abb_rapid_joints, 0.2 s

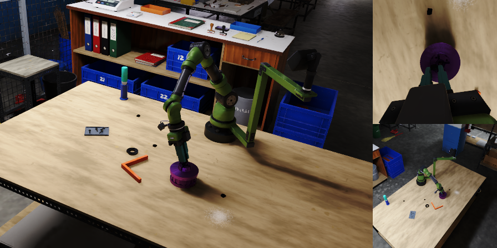R joints -6 33 35 99 -15 62 -112, 322 290 98, -22 26 -94, 76 65 1, 18. Camera 853 1462 948, -36 -80 -47, -93 36 10
MoveAbsJ [-5.9,33.4,34.8,99.3,-15.0,62.0,-112.4], vmax, fine, tool0;
g_MoveTo 18.1;

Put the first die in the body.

MoveAbsJ [-11.3,31.5,31.5,99.4,-20.1,61.9,-106.5], vmax, fine, tool0;
g_MoveTo 10.5;
